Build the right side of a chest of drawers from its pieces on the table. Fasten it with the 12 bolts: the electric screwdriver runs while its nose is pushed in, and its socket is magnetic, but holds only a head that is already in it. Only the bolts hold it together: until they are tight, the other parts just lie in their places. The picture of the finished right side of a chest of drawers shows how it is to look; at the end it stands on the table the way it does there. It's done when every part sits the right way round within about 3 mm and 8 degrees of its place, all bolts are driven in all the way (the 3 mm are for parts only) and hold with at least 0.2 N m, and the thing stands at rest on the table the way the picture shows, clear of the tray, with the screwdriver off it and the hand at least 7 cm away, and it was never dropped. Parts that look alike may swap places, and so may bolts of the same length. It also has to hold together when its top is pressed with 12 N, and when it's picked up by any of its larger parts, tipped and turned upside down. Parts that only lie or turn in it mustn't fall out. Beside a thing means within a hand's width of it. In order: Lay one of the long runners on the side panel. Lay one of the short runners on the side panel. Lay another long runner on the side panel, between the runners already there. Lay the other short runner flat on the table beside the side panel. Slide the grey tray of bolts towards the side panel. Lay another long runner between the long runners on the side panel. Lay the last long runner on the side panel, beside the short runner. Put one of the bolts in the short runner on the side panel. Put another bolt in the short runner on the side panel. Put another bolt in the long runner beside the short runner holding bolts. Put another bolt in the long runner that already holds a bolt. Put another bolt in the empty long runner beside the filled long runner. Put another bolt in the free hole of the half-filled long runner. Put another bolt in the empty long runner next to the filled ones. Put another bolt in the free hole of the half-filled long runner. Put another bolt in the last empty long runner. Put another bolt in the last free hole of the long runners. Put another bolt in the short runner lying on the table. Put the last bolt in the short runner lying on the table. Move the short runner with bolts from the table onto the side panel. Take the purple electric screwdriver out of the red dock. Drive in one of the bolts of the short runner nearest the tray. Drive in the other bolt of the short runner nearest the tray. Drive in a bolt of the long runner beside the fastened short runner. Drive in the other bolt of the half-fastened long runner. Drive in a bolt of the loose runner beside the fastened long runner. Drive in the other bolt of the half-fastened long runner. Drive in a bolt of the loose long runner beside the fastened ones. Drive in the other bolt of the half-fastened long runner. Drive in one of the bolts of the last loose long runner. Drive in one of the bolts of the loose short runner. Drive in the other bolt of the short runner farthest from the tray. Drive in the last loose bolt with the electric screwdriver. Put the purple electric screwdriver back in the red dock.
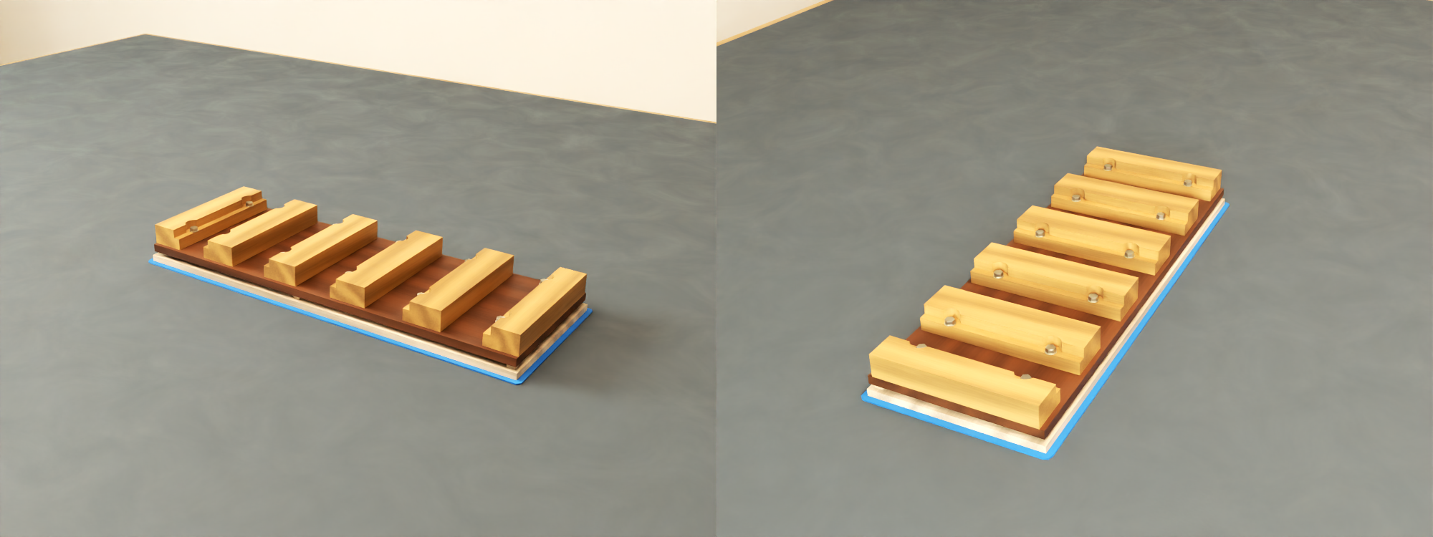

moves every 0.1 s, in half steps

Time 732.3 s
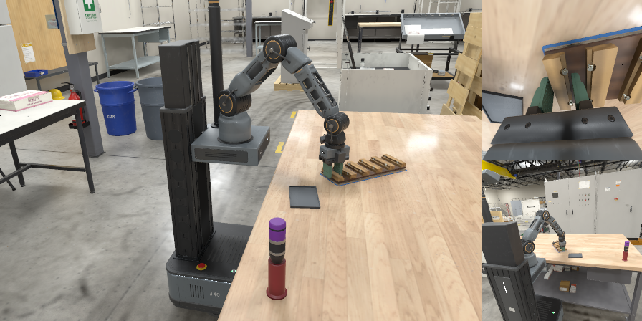C522 R583648572499600499592501538034e536538609

hold
hold
hold
hold
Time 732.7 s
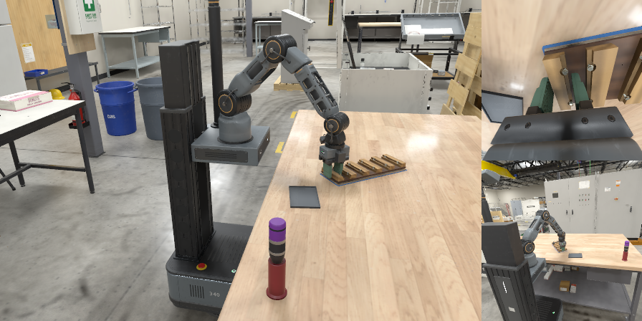C522 R583648572499600499592501538034e536538609

hold
hold
hold
hold
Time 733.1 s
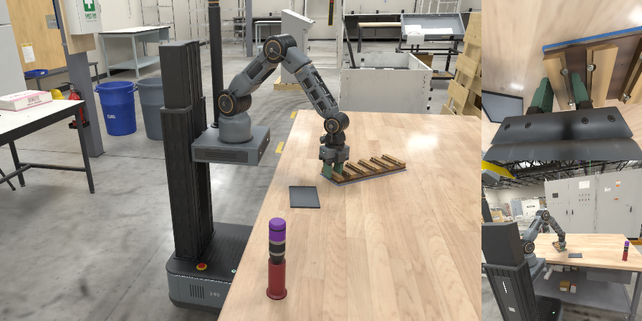C522 R583648572499600499592501538034e536538609

hold
hold
hold
hold
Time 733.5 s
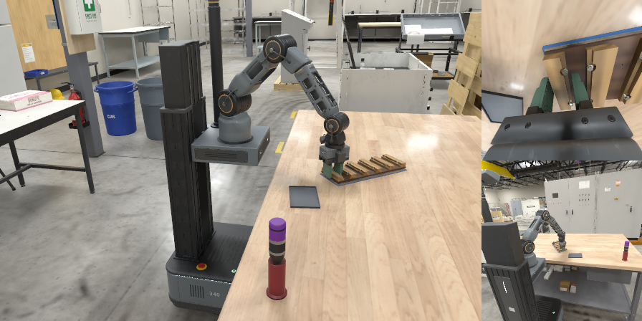C522 R583648572499600499592501538034e536538609

R500496500
R500490500
R500484500
R500478500
